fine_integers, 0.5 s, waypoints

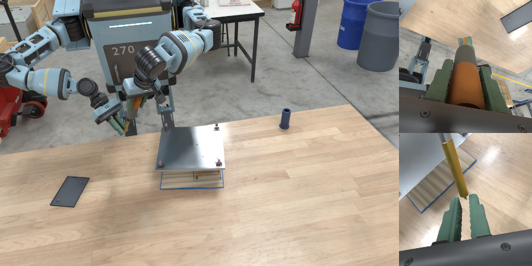R 438 -87 186, 50 50 -70, 70 -71 -1, 12. L 510 -17 341, -34 -35 -87, 41 -89 20, 34. Base. Camera 1445 56 927, -77 12 -62, 18 98 -4
43826,-8660,18615,-24533,-10033,-10255,1189,51048,-1657,34067,27382,5320,-5978,3426,0,0,0

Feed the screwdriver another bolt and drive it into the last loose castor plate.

43919,-10464,17937,-24571,-10996,-10116,1189,50880,-1002,34972,27532,5365,-5820,89,11,9,0
